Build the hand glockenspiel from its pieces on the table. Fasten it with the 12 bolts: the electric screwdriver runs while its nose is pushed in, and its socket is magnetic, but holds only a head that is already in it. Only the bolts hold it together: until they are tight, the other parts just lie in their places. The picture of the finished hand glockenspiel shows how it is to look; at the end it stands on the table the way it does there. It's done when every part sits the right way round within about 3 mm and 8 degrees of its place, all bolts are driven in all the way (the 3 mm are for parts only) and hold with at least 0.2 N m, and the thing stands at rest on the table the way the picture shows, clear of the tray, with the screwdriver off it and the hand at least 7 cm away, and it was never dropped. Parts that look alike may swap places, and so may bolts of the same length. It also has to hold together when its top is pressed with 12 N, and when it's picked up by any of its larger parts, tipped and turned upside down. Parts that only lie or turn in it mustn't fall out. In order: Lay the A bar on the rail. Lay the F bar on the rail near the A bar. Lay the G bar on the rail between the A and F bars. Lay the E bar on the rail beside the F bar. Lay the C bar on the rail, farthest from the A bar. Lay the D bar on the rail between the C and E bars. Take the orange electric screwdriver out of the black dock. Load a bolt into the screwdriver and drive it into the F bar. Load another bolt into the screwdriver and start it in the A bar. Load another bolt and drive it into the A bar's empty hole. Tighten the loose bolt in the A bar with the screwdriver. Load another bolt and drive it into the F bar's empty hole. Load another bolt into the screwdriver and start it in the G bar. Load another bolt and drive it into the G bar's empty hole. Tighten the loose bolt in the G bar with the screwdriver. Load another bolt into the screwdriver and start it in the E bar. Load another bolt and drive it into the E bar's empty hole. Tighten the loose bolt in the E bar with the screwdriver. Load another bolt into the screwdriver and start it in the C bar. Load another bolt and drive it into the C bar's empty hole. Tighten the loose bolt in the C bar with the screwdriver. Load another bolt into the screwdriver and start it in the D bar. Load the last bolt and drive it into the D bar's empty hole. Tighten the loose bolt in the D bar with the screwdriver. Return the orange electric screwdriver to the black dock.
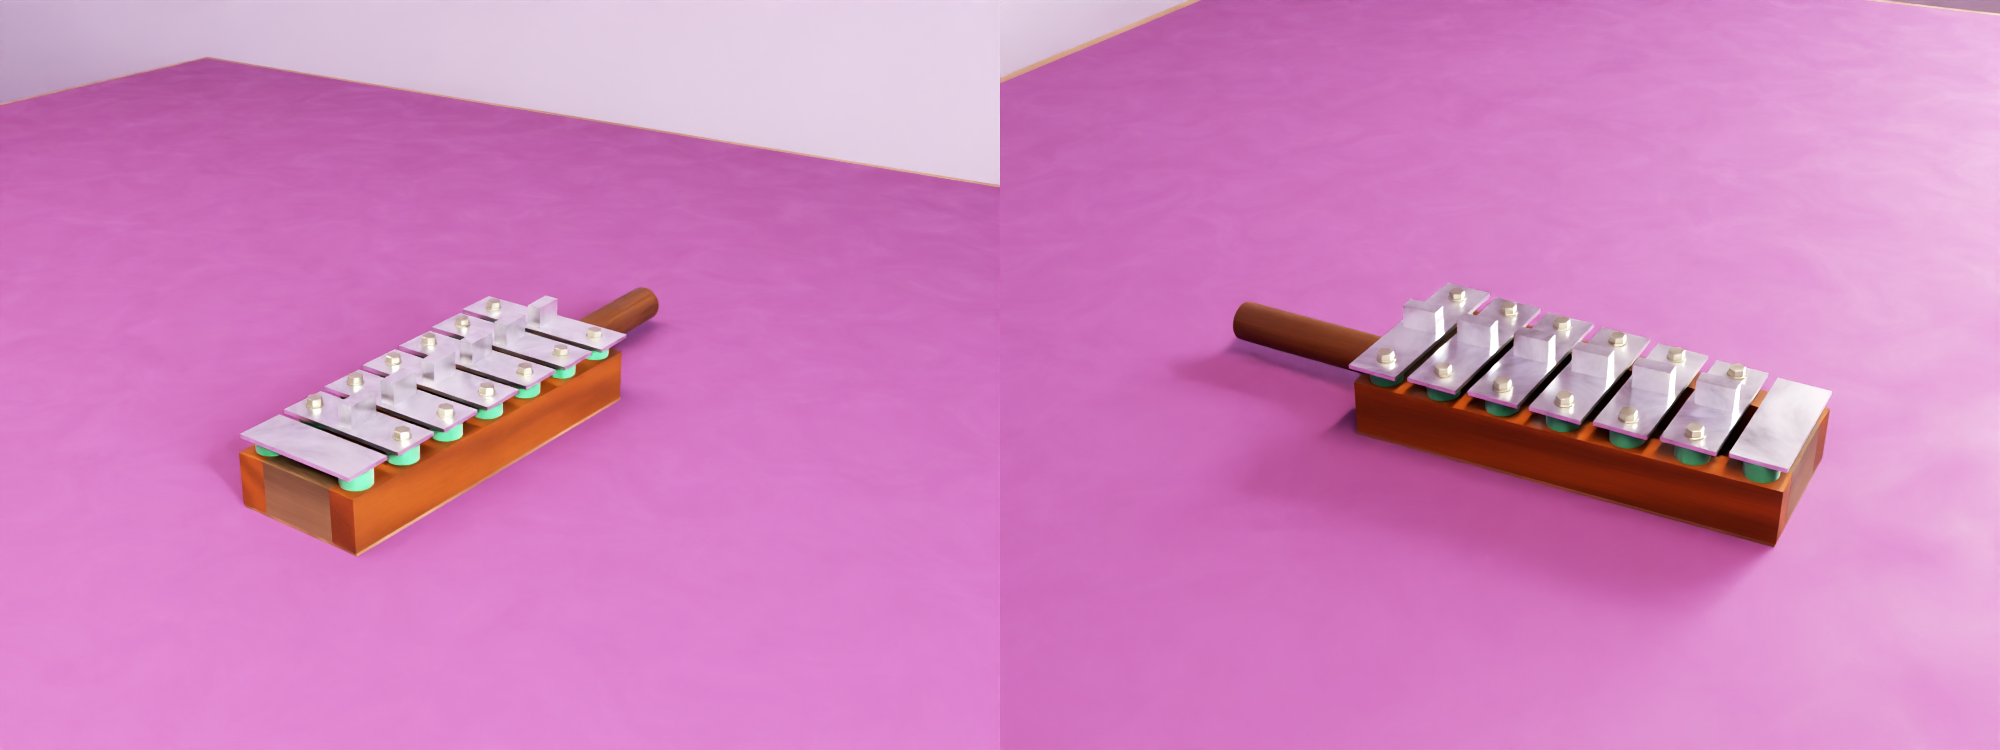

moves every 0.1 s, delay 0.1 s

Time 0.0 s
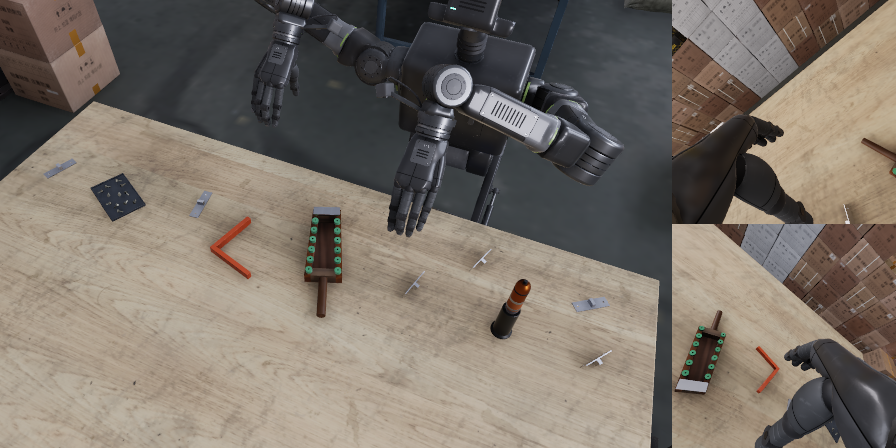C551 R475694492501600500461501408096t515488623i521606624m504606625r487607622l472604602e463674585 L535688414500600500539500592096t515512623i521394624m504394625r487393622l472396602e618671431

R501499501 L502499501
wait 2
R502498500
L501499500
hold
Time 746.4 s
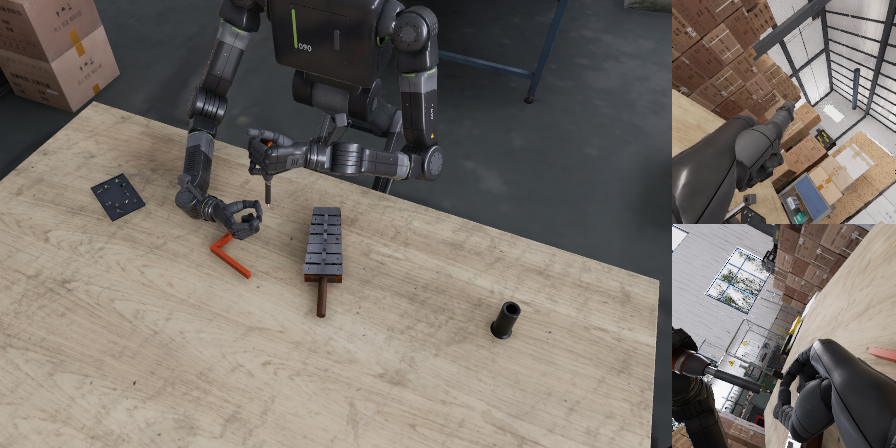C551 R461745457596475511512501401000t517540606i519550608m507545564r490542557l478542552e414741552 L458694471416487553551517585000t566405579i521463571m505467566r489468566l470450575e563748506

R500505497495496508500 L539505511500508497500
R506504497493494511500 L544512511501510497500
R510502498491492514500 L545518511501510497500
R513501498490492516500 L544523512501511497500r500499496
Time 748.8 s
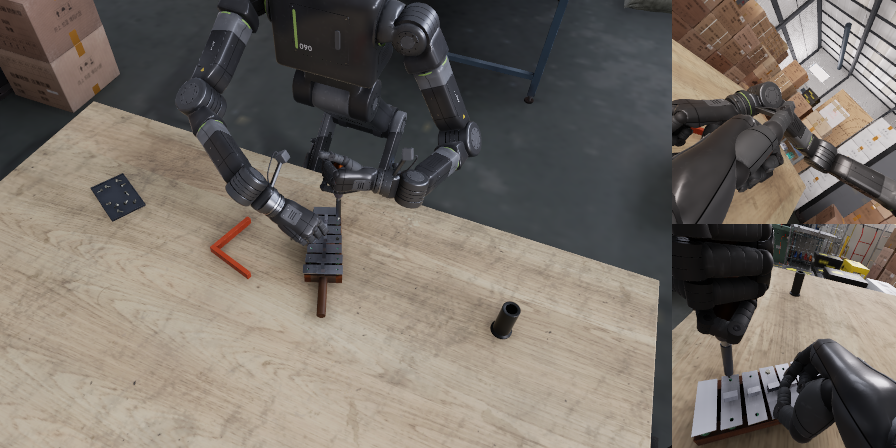C551 R494758454524593528582496443000t517540606i519550608m507545564r490542557l478542552e421712519 L496719481433492574574509567000t566405579i521463571m505467566r489468565l470450575e588746525

R514508503493495509500
R509509503496497506500
R505507502498498503500
R502505502
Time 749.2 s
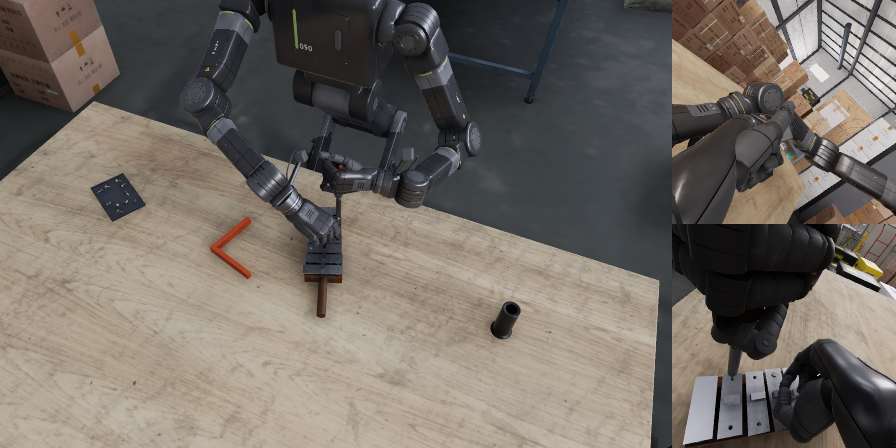C551 R498762455514596522585500447000t517540606i519550608m507545564r490542557l478542552e424711518 L496719481433492574574509567000t566405579i521463571m505467566r489468565l470450575e588746525

hold
hold
hold
hold
hold
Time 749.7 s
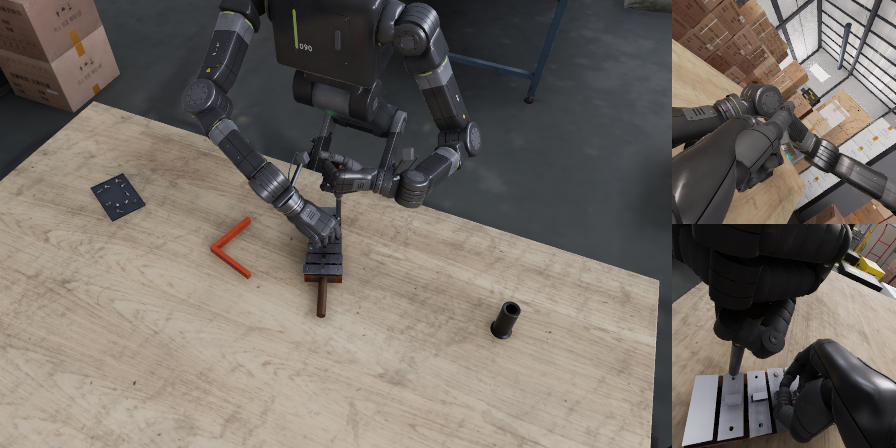C551 R498763455514596522585500447000t517540606i519550608m507545564r490542557l478542552e424712518 L496719481433492574574509567000t566405579i521463571m505467566r489468565l470450575e588746525

hold
hold
hold
hold
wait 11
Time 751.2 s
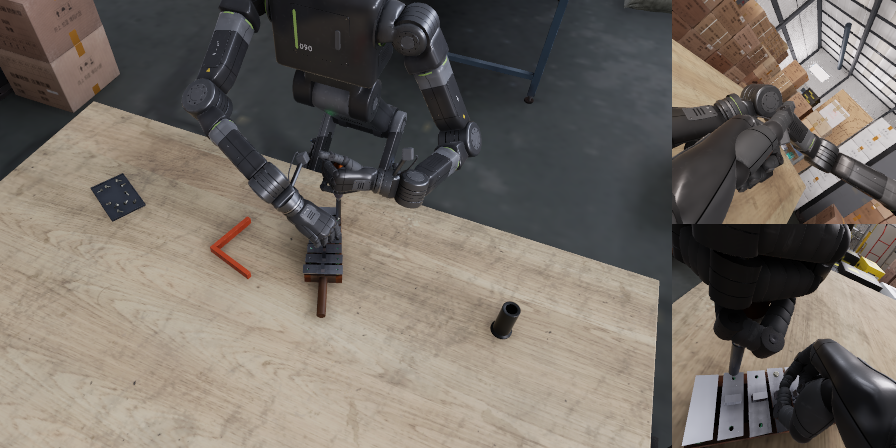C551 R498763455514596522585500447000t517540606i519550608m507545564r490542557l478542552e424712518 L496719481433492574574509567000t566405579i521463571m505467566r489468565l470450575e588746525

hold
hold
hold
hold
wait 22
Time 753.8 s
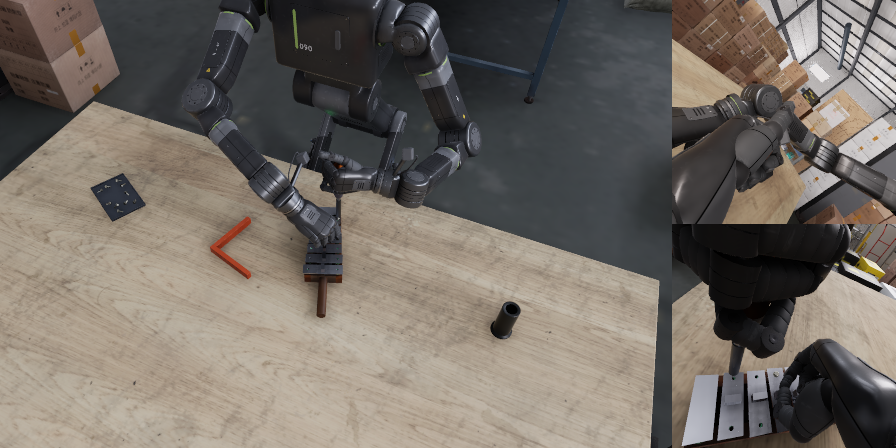C551 R498763455514596522585500447000t517540606i519550608m507545564r490542557l478542552e424712518 L496719481433492574574509567000t566405579i521463571m505467566r489468565l470450575e588746525

hold
hold
hold
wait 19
L499500501
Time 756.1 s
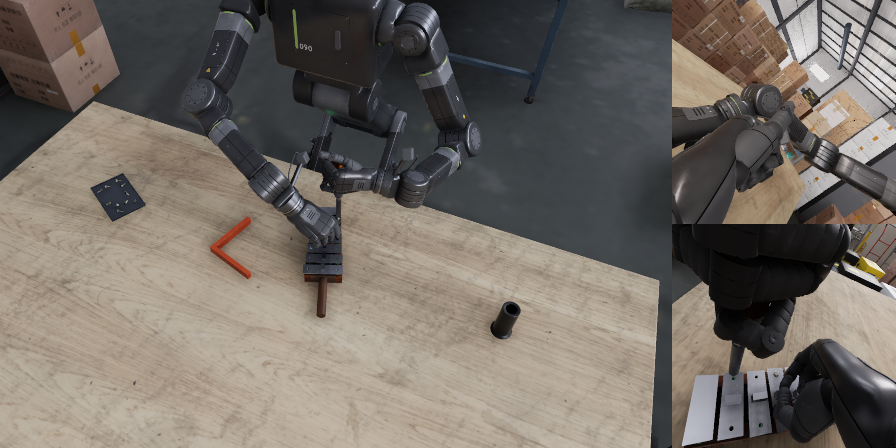C551 R498763455514596522585500447000t517540606i519550608m507545564r490542557l478542552e424712518 L496719481433492574574509567000t566405579i521463571m505467566r489468565l470450575e588746525

hold
L498500501
L497499501
hold
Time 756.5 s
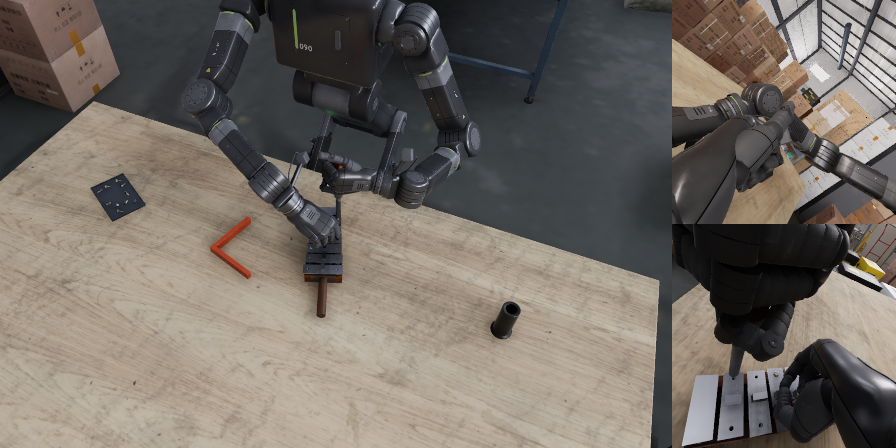C551 R498763455514596522585500447000t517540606i519550608m507545564r490542557l478542552e424712518 L496719481433492574574509567000t566405579i521463571m505467566r489468565l470450575e587747524

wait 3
L499499500
L499500500
hold
L500500501
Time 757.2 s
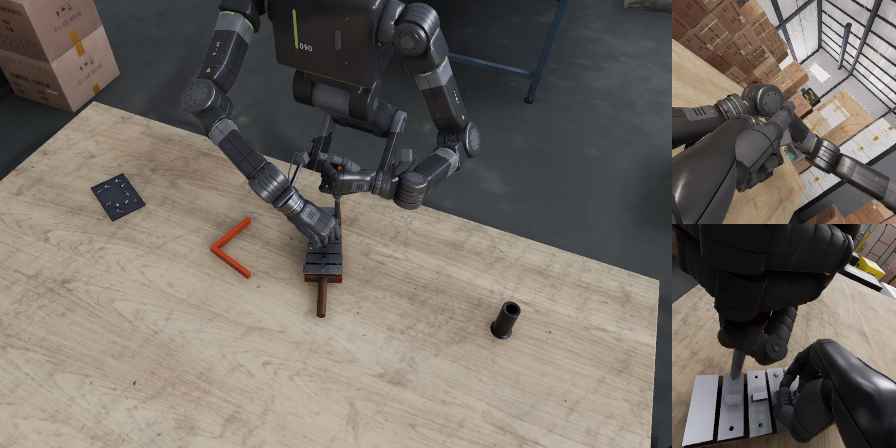C551 R498763455514596522585500447000t517540606i519550608m507545564r490542557l478542552e424712518 L495720481433492574574509567000t566405579i521463571m505467566r489468565l470450575e587747524

L499500501
L498500501
L499500502
L501500502
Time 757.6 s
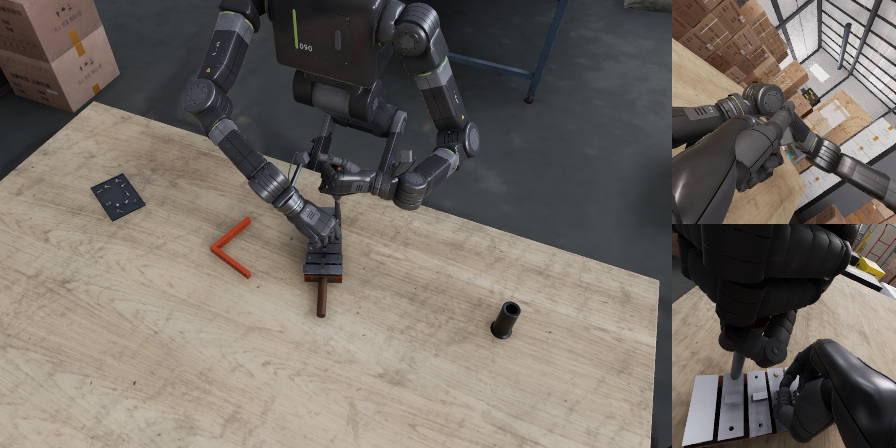C551 R498763455514596522585500447000t517540606i519550608m507545564r490542557l478542552e424712518 L495720481433492574574509567000t566405579i521463571m505467566r489468565l470450575e587747524

L501500503
L500500503
L499500503
L498500502
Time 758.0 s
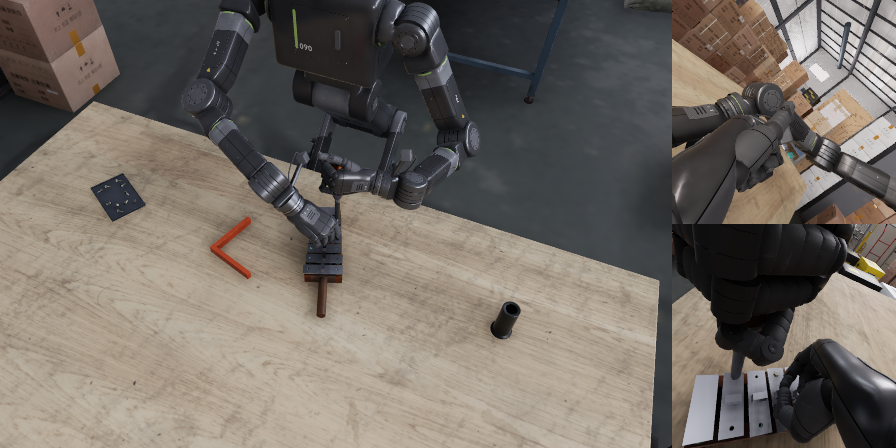C551 R498763455514596522585500447000t517540606i519550608m507545564r490542557l478542552e424712518 L496720482433493574574509567000t566405579i521463571m505467566r489468565l470450575e587747525

L498499501501500500500
L498499500
hold
L499499500
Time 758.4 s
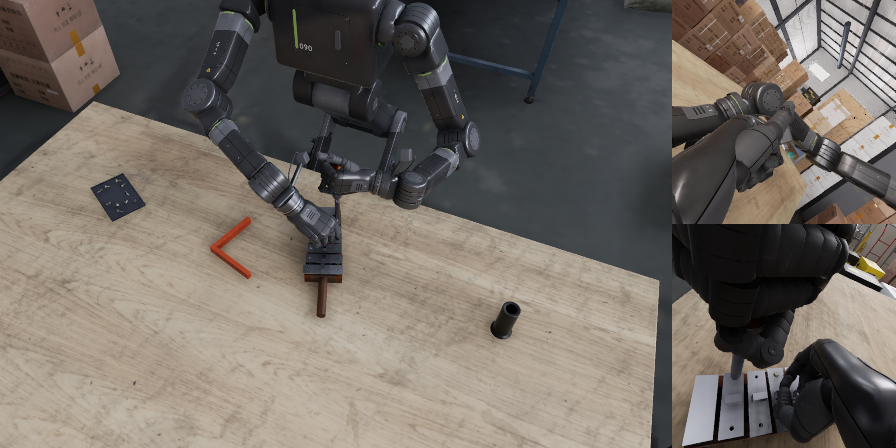C551 R498763455514596522585500447000t517540606i519550608m507545564r490542557l478542552e424712518 L495720481433493574574509567000t566405579i521463571m505467566r489468565l470450575e587747524

L500499501
L500499502
hold
L500500502
hold
L499500501
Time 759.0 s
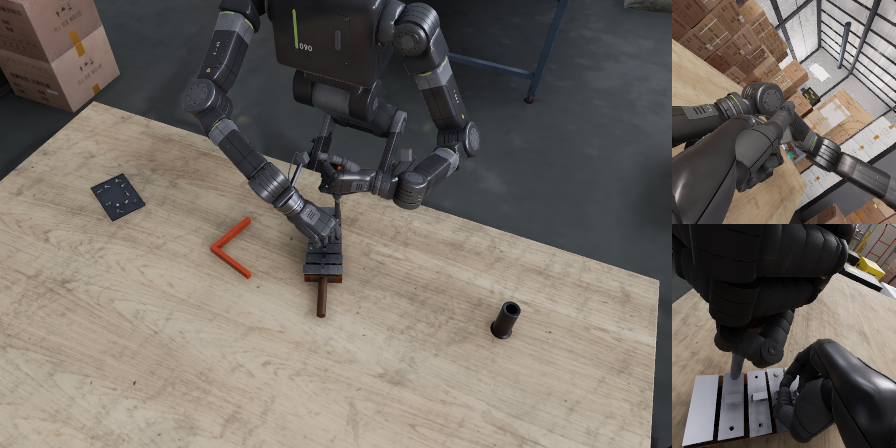C551 R498763455514596522585500447000t517540606i519550608m507545564r490542557l478542552e424712518 L495720482433493574574509567000t566405579i521463571m505467566r489468565l470450575e587747525

hold
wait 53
L500499501
L501497501
hold
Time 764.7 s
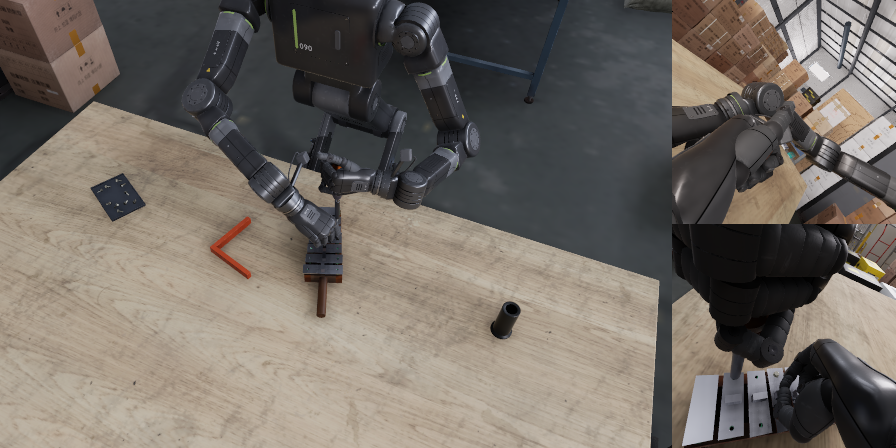C551 R498763455514596522585500447000t517540606i519550608m507545564r490542557l478542552e424712518 L496720482433492574574509567000t566405579i521463571m505467566r489468565l470450575e587747525

L500498501
hold
L500499502
L499499502
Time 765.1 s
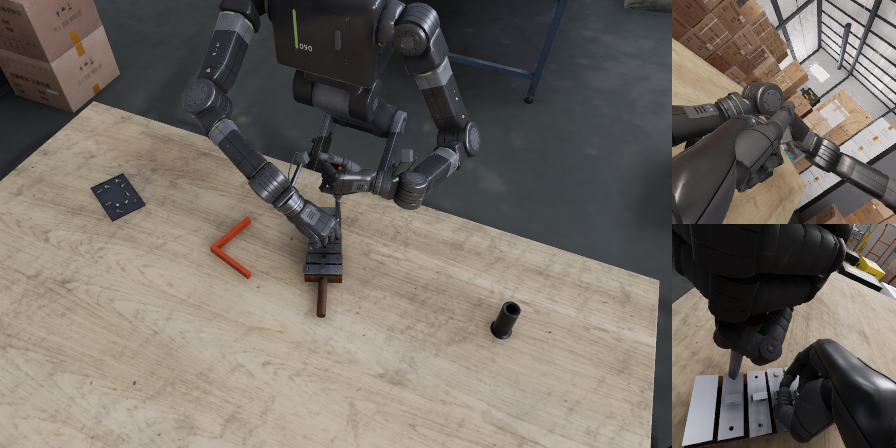C551 R498763455514596522585500447000t517540606i519550608m507545564r490542557l478542552e424712518 L496720482433492574574509567000t566405579i521463571m505467566r489468565l470450575e587747525

L498500502
hold
L497500500
L498499499
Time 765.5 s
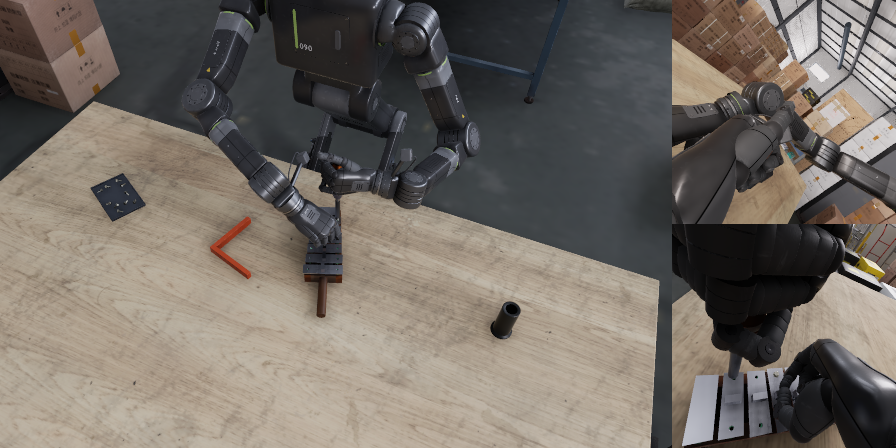C551 R498763455514596522585500447000t517540606i519550608m507545564r490542557l478542552e424712518 L495720482433492574574509567000t566405579i521463571m505467566r489468565l470450575e587747525

L499499499
L501499500
L502498500
L501498501
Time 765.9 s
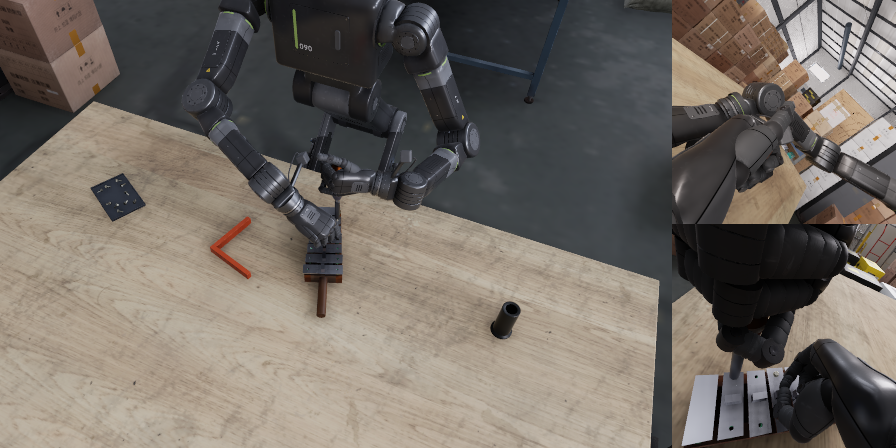C551 R498763455514596522585500447000t517540606i519550608m507545564r490542557l478542552e424712518 L496720481433492574574509567000t566405579i521463571m505467566r489468565l470450575e587747525

L500498503
L499498503
L498499502
hold
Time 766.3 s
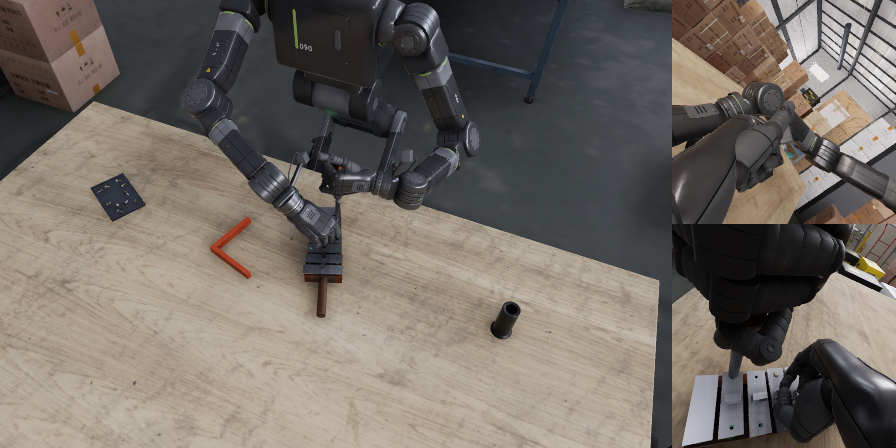C551 R498763455514596522585500447000t517540606i519550608m507545564r490542557l478542552e424712518 L496720481433492574574509567000t566405579i521463571m505467566r489468565l470450575e587747525

L499500501
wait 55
L499499501
hold
L498500501
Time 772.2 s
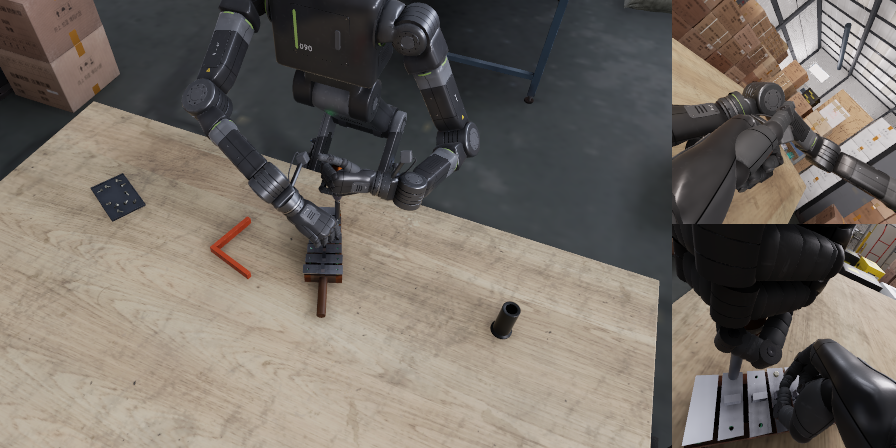C551 R498763455514596522585500447000t517540606i519550608m507545564r490542557l478542552e424712518 L495721481433492574574509567000t566405579i521463571m505467566r489468565l470450575e587747525

hold
L499501501
L499501501
L500501501
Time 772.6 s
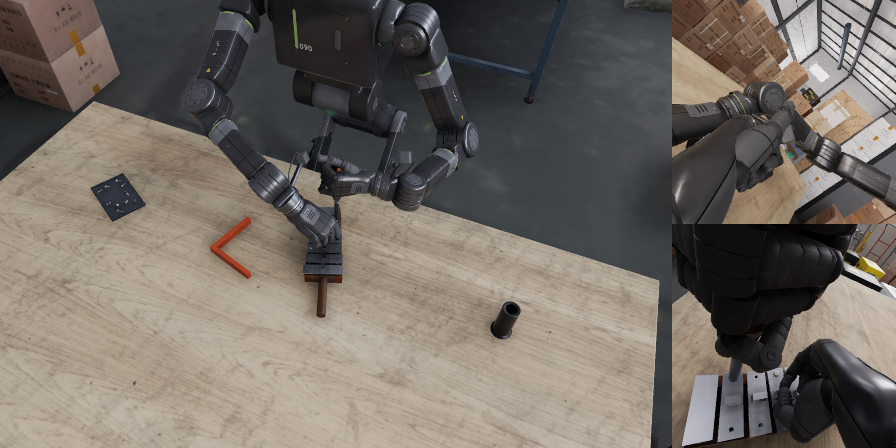C551 R498763455514596522585500447000t517540606i519550608m507545564r490542557l478542552e424712518 L495721481433492574574509567000t565405579i521463571m505467566r489468565l470450575e586747525

L501499501
L502499502
L501499503
L499499503
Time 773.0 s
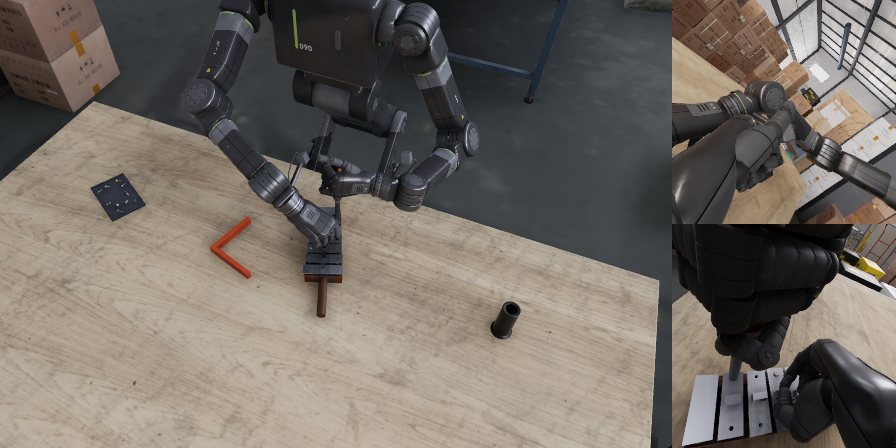C551 R498763455514596522585500447000t517540606i519550608m507545564r490542557l478542552e424712518 L496721482433492574574509567000t566405579i521463571m505467566r489468565l470450575e587747525

L498499503
L498499502
L498499501
L499499500
